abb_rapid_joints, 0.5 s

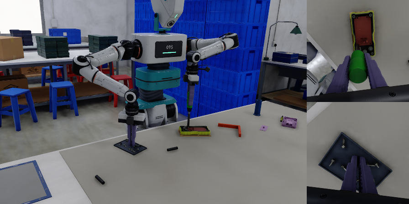R joints 52 76 -84 115 -113 67 -91, 335 -366 775, -1 -1 -100, 71 70 -1, 6. L joints 102 15 -105 111 -83 75 -24, 348 8 942, 0 -1 -100, 88 -47 0, 32. Torso joints 394. Base. Camera 1413 -984 1401, -78 54 -31, 56 83 3
T_ROB_R: MoveAbsJ [52.4,75.7,-84.3,114.9,-112.6,66.8,-91.4], vmax, fine, tool0;
T_ROB_R: g_MoveTo 5.8;
T_ROB_L: MoveAbsJ [102.1,14.7,-104.9,111.4,-83.3,74.6,-23.8], vmax, fine, tool0;
T_ROB_L: g_MoveTo 32.1;
Set_torso [393.5];
Set_base [0.0,0.0,0.0];

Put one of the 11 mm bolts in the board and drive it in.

T_ROB_R: MoveAbsJ [52.9,76.2,-83.8,115.5,-111.9,67.6,-91.6], vmax, fine, tool0;
T_ROB_R: g_MoveTo 9.0;
T_ROB_L: MoveAbsJ [102.2,14.7,-104.8,111.4,-83.2,74.6,-23.7], vmax, fine, tool0;
T_ROB_L: g_MoveTo 0.1;
Set_base [-0.1,0.0,0.0];
